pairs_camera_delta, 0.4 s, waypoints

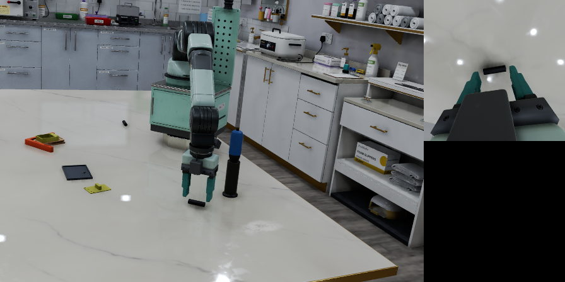R -41 152 1432, -9 94 33, -95 -18 26, 60. Camera 598, 10 -95 -29

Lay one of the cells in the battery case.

position x=-1 y=+13 z=+5 rotation rx=+0.0 ry=+0.5 rz=+0.2
